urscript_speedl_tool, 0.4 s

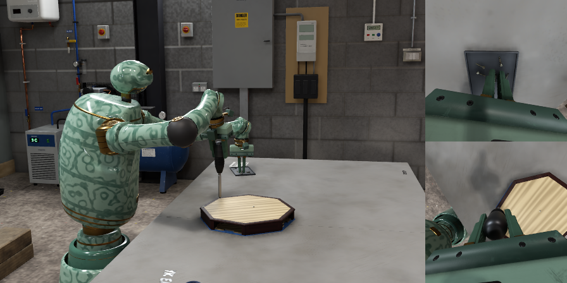R 19 405 1834, 12 97 23, 88 1 -47, 36. L 126 598 2338, -1 100 -2, -100 0 6, 7. Base. Camera 1373, 0 19 98, 100 2 0

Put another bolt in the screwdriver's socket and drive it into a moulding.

speedl(in_tool([-0.001, 0.000, 0.005, 0.00, 0.00, 0.00]), a=5) # right
rq_move(195) # right
speedl(in_tool([0.000, 0.000, 0.000, 0.00, 0.00, 0.00]), a=5) # left
rq_move(235) # left
set_base([0.000, 0.000, 0.000])
